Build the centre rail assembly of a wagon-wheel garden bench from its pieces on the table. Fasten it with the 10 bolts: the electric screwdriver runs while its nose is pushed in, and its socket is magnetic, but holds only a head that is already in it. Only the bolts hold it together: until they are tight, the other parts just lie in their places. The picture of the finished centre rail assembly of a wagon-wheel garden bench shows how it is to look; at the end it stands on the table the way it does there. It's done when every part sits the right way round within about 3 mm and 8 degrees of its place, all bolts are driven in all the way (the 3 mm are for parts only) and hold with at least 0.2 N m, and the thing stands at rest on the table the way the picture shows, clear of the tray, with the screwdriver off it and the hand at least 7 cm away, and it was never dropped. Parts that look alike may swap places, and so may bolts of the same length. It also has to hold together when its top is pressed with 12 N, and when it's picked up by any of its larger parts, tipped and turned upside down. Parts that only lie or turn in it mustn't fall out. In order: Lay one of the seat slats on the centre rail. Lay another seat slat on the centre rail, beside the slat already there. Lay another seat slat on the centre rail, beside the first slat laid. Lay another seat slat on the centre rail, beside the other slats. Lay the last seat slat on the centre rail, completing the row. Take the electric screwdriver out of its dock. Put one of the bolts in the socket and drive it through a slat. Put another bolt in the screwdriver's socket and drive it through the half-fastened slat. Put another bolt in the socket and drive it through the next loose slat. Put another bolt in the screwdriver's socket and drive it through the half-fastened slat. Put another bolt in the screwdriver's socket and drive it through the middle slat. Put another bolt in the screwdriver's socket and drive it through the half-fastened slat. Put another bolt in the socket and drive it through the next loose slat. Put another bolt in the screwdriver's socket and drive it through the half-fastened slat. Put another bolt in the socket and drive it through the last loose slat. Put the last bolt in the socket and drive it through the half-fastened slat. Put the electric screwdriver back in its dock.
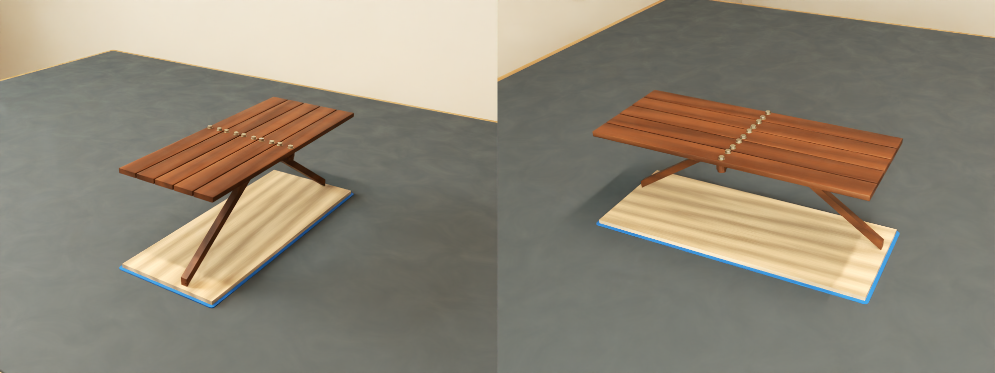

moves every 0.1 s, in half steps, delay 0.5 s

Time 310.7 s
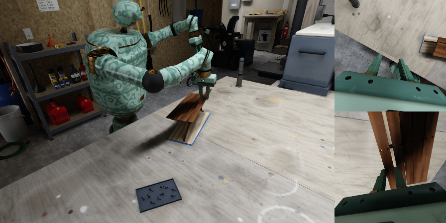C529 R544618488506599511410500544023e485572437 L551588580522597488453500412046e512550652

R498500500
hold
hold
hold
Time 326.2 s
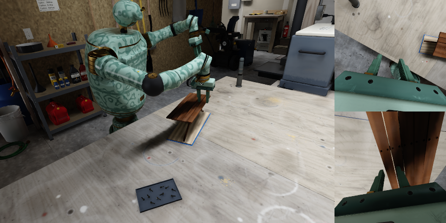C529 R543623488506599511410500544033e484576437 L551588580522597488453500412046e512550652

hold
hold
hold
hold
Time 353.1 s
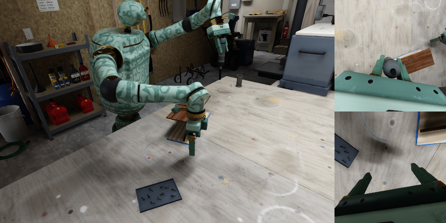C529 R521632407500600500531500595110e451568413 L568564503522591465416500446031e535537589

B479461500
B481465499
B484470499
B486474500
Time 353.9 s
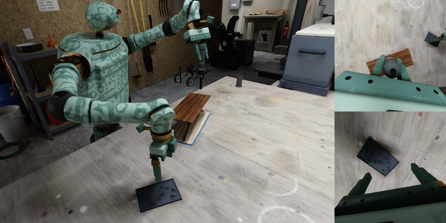C529 R492632378500600500531500595110e421568385 L538564474522591465415500447031e505537560

hold
hold
hold
hold
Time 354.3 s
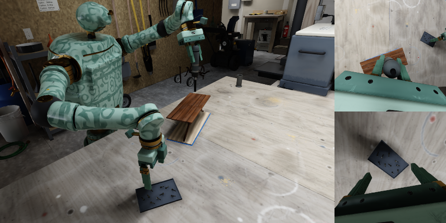C529 R485632372500600500531500595110e413568377 L532564468522591465415500447031e498537553

hold
hold
hold
hold
hold
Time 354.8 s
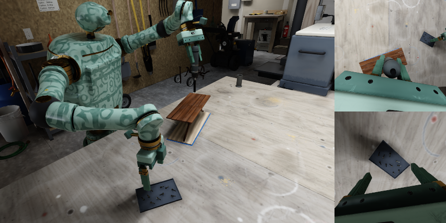C529 R484632372500600500531500595110e412568376 L531564468522591465415500447031e497537551

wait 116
R498500502
R496510501500510500500
R490526500500520500460
R486546501500536500460
R483560505500548500460
R487554506500542500460
R489538506498530500460
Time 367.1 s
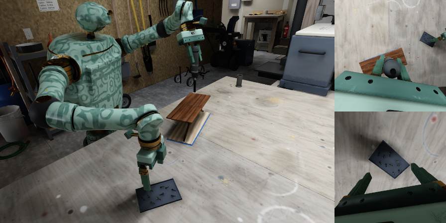C529 R484632372500600500532500595110e412568376 L531564468522591465415500447031e497537552

R493520505498516500484
R496506501500506498500
hold
hold
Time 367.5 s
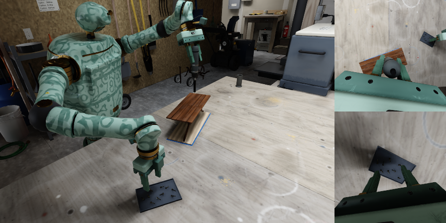C529 R482642372499600500557500582043e411571376 L531564468522591465415500447031e497537552

hold
hold
hold
hold
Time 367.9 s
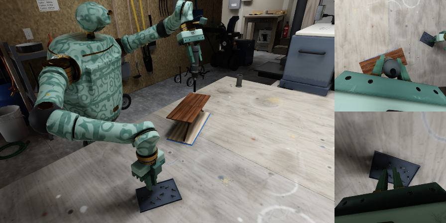C529 R481646373500600500565500576014e410573376 L531564468522591465415500447031e497537552

hold
hold
hold
hold
hold
R500498502
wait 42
R498500500500500500497
R498508500500500500507
R498520502
R499524504
R499522504
R500520502
R498516502500500500503
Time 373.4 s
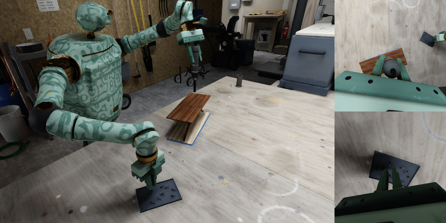C529 R481647373500600500565500576011e410573376 L531564468522591465415500447031e497537552

R498508500
R498502500500500500496
hold
hold
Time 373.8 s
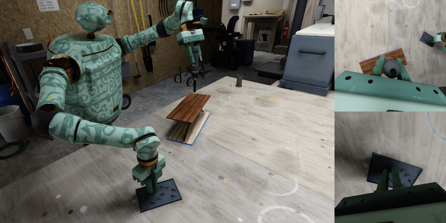C529 R481652373500600500565500576011e411575377 L531564468522591465415500447031e497537552

hold
hold
hold
hold
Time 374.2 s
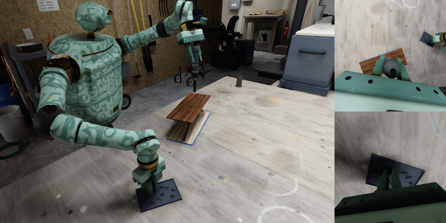C529 R481654373500600500565500576009e411577377 L531564468522591465415500447031e497537552

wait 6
R500500500
R500504500
R500506502
R498498500
R498498502
hold
hold
hold
hold
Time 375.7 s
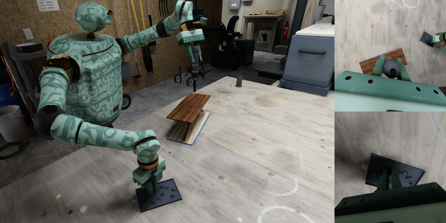C529 R481654373500600500565500576009e411577377 L531564468522591465415500447031e497537552

hold
hold
hold
hold
hold
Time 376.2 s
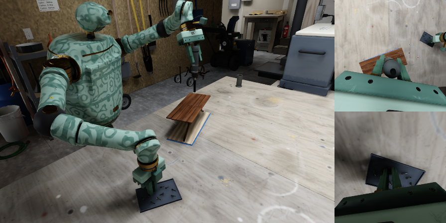C529 R481654373500600500565500576009e411577377 L531564468522591465415500447031e497537552

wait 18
R500498500500500500490
R498498502
hold
hold
R500500500
hold
hold
hold
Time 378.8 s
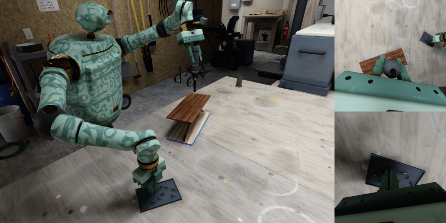C529 R481654373500600500565500576001e411577377 L531564468522591465415500447031e497537552

hold
hold
hold
hold
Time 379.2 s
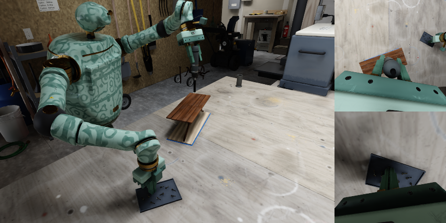C529 R481654373500600500565500576001e411577377 L531564468522591465415500447031e497537552

hold
hold
hold
hold
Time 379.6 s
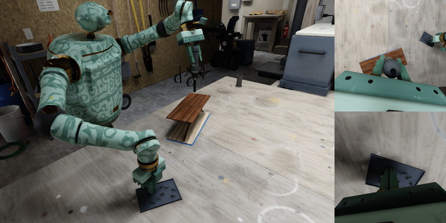C529 R481654373500600500565500576001e411577377 L531564468522591465415500447031e497537552

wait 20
R498486500
R500470500498498500500
R505458507497488495500
R511454518493474493500
R519458532488456490500
R523466541484442487500
R522474547483436485500
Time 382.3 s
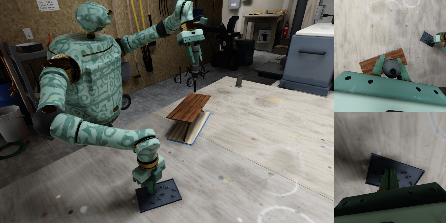C529 R481652373500600500565500576001e411576377 L532564468522591465415500447031e497537552

R520478548483434485500
R524482549481434484500
R527484550481436484500
R527482550479436484500
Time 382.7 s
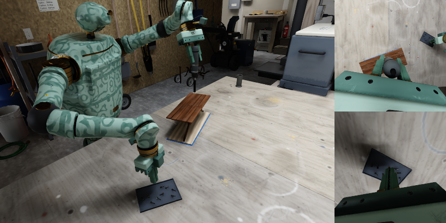C529 R484644378507600494545503589001e409573376 L531564468522591465415500447031e497537552

R524480549477436483500
R522478549474436485500e500498500
R523476551474438485500
R525474551475438483500
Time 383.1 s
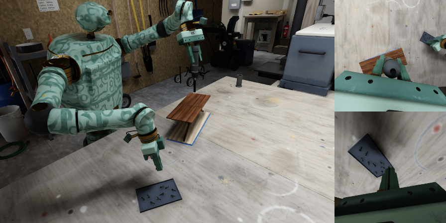C529 R489639388523597487498514599001e407573375 L531564468522591465415500447031e497537552

R525478553473438483500
R523478551471440482500
R521478551469440482500
R521478551467442482500
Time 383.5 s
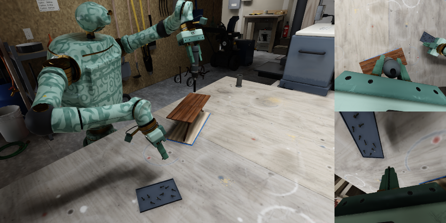C529 R494635399540590485456533584001e407574376 L531564468522591465415500447031e497537552

R521480551465442479500
R519480550465444479500e506500501
R519476550466444477500
R519474550464446477500
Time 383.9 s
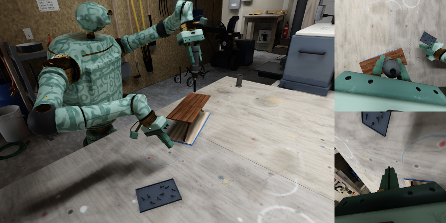C529 R499631410556582489431554548001e408575376 L531564468522591465415500447031e497537552

R519474552462446475500
R519474552460448472500
R519476552460450472500
R519476552460452472500
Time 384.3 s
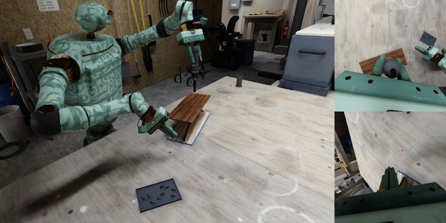C529 R504627420571571496429571501001e410576377 L531564468522591465415500447031e497537552

R519476552459452470500
R517476552459454466500
R517474554459454466500
R516474556458456464500
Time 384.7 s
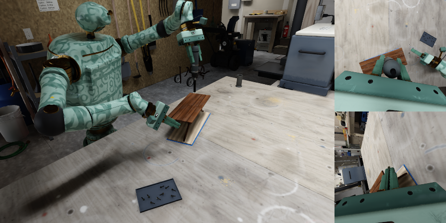C529 R508621431582557508452575455001e412577377 L531564468522591465415500447031e497537552

R516474556458458462500e524500511
R516474556459462460500
R516472556459462460500
R523476553463466461500
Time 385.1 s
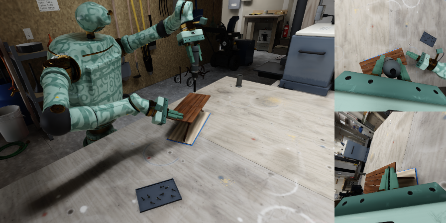C529 R513617442588542522490563423001e415577379 L531564468522591465415500447031e497537552

R529482552466470465500
R538490550474478473500
R542494546485484483500
R542496538492492490500
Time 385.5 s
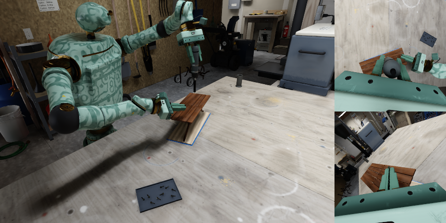C529 R517611454588527538529532410001e420578381 L532564468522591465415500447031e497537552

R536496527
R524498515
hold
R500498500
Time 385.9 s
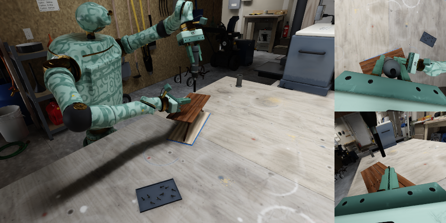C529 R524608465585517551551503414001e428580386 L531564468522591465415500447031e497537551

hold
hold
hold
hold
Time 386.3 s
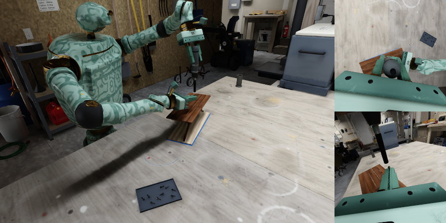C529 R531608470584516552553499415001e435581392 L532564468522591465415500447031e497537551

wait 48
L500500500
L502506498
L502512498
L502512500
L500508502
L498502502
L498500502
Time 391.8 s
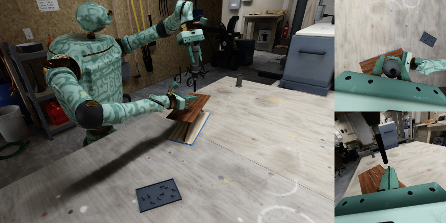C529 R531608470584516552553499415001e435581392 L532564468522591465415500447031e497537551

R498496500 L498502500
L500500500
L500500498
L500500500
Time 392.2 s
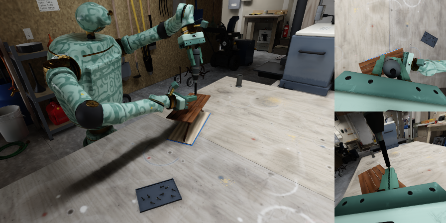C529 R531608470584516552553499415001e435581392 L532567467522591465415500447031e497539552

L497498506
L495498505
L494500497
L497500495
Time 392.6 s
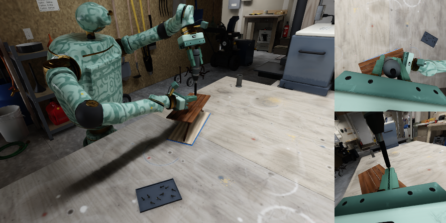C529 R531608469584517552553500415001e435581392 L532568467522591465415499447031e498539551

L504498499
L501498504
L495498505
L494498501
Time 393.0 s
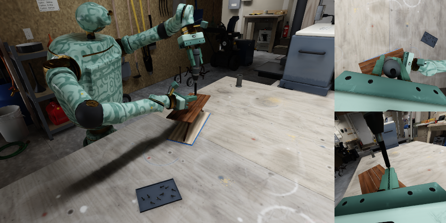C529 R531608470584517552553499415001e435581392 L532567468522591465415500447031e498539552

L499498496
hold
L500498500
L497498504
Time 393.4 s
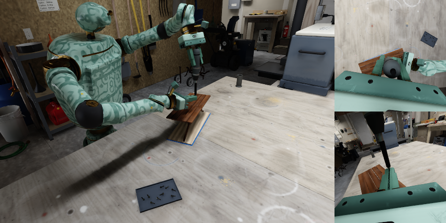C529 R531608469584516552553499415001e435581392 L533567467521591465415499447031e497539551

hold
hold
hold
hold
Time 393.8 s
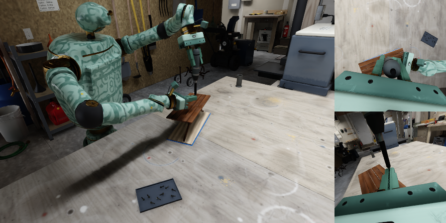C529 R531608469584516552553499415001e435581392 L532567467522591465415500447031e497539551

Le505522493
hold
hold
hold
hold
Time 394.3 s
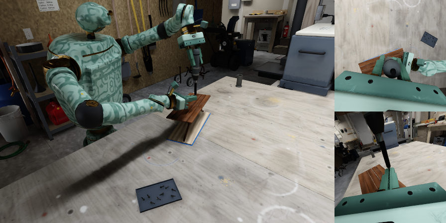C529 R531608469584516552553499415001e435581392 L532567467522591465415500447031e497539552

hold
hold
hold
hold
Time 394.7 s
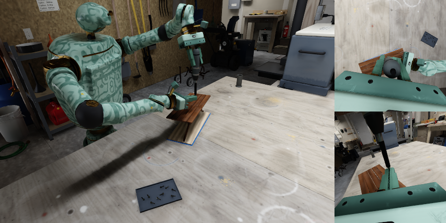C529 R531608469584516552553499415001e435581392 L532567467522591465415500447031e498542551

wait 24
L498498500
hold
L498498498
hold
L502498500
L501498504
L497498504
L494498501
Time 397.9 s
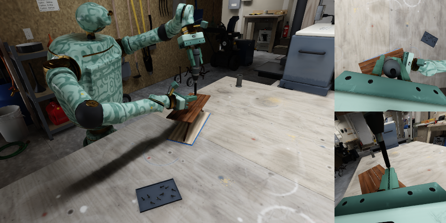C529 R531608469584516552553499415001e435581392 L532567467522591465415500447031e498542551

L496498497
L501498496
L502498502
L499498506
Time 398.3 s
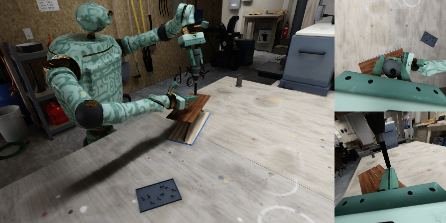C529 R531608469584516552553499415001e435581392 L533567467521591465415499447031e498542550

L495498503
L494498497
L497498495
L500498500
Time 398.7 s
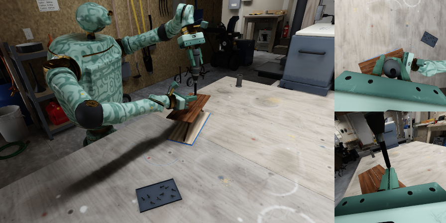C529 R531608469584516552552499415001e435581392 L532567467522591465415500447031e498542550

hold
hold
hold
hold
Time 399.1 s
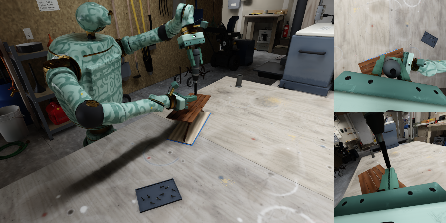C529 R531608470584516552553499415001e435581392 L532567467522591465415500447031e498542551

Le502510498
hold
hold
hold
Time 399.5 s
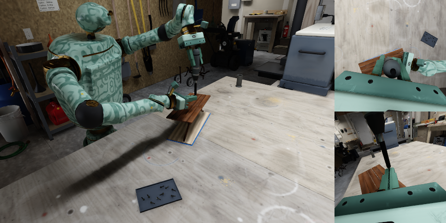C529 R531608469584516552553499415001e435581392 L532567467522591465415500447031e498542550

hold
hold
hold
hold
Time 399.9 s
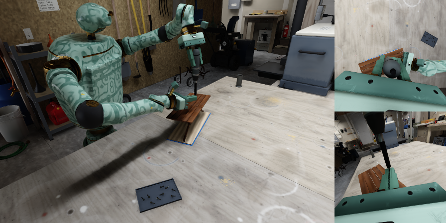C529 R531608469584516552553499415001e435581391 L532568467522591465415500447031e498543550

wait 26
L498500502
L498502502
L498504502
L498504500
L498506500
hold
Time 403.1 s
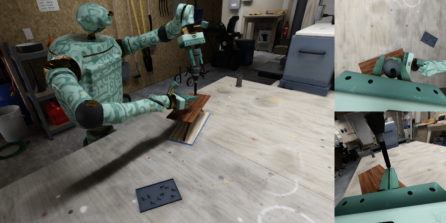C529 R531608469584516552553499415001e435581391 L532567467522591465415500447031e498543550

hold
L498504500
L498506500
hold
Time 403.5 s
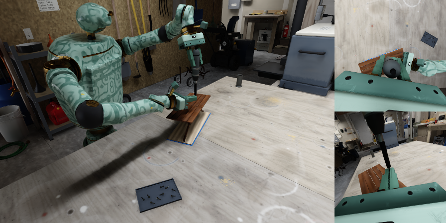C529 R531608469584517552553499415001e435581391 L532568467522591465415500447031e499543550

hold
hold
L498504500
hold
hold
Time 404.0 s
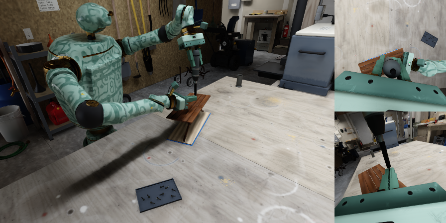C529 R531609469584517552553499415001e435580391 L532568467522591465415500447031e499544550

hold
hold
hold
hold
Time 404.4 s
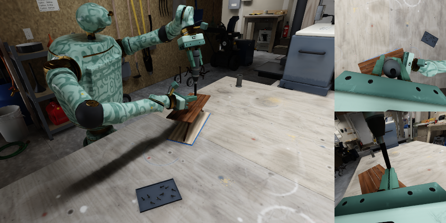C529 R531608469584517552553499415001e435580391 L532569467522591465415500447031e499544551

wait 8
L498500500
R498496502500500498514 L498498500
R498496502500500498510 L498498500
L498498500
L498498500
L498494500
L498486502
L498478502
L498472502
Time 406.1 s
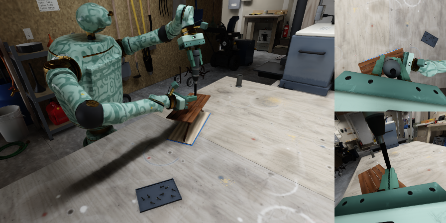C529 R531608469584516552553499415001e435581391 L532568467522591465415500447031e499543550

L498472500
hold
hold
hold
